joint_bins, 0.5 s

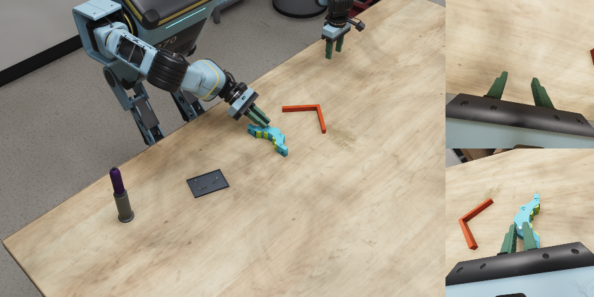R joints 129 6 -129 116 17 -75 -52, 520 20 51, 82 24 -52, 26 -97 -3, 14. L joints 98 73 -64 105 84 -95 -148, 473 435 102, 0 0 -100, 4 -100 0, 50. Torso joints 353. Base. Camera 1423 -960 1251, -54 47 -70, 68 73 -4

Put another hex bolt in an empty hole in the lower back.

139 130 135 134 152 125 129 47 128 128 128 128 128 128 128 117 129 128 128 128
